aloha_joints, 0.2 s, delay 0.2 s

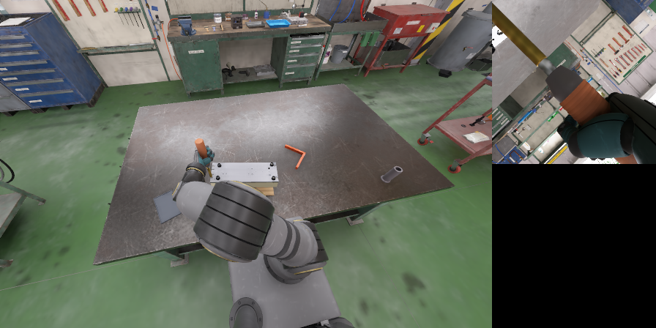R joints -88 28 -38 122 -91 63 57, 451 178 1066, 54 -84 -7, 84 55 -5, 0, tips 30 55 85, 17 30 59, 5 29 59. Torso joints 580. Base. Camera 11 145 1543, 58 -12 -80, -20 -98 0
[-1.542, 0.482, -0.656, 2.122, -1.589, 1.104, 0.987, 0.00, 0.030, 0.055, 0.085, 0.017, 0.030, 0.059, 0.005, 0.029, 0.059, 0.580, 0.000, 0.000, 0.000]

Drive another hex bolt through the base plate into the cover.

[-1.466, 0.444, -0.645, 2.049, -1.509, 0.977, 0.796, 0.00, 0.028, 0.058, 0.083, 0.018, 0.038, 0.046, 0.005, 0.039, 0.047, 0.580, 0.000, 0.000, 0.000]
